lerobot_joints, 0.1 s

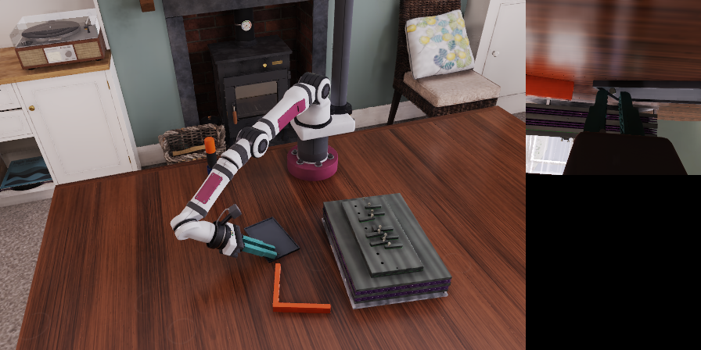R joints 52 91 25 -17 138 -14, 359 -244 780, 5 83 -56, -100 6 0, 12. Camera 1127 -416 1604, -79 17 -59, 25 97 -5
{"j1.pos": 52.1, "j2.pos": 91.4, "j3.pos": 24.8, "j4.pos": -17.4, "j5.pos": 138.2, "j6.pos": -14.1, "grip.pos": 15}

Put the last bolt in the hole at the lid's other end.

{"j1.pos": 52.2, "j2.pos": 90.8, "j3.pos": 26.0, "j4.pos": -16.9, "j5.pos": 137.2, "j6.pos": -13.8, "grip.pos": 14}
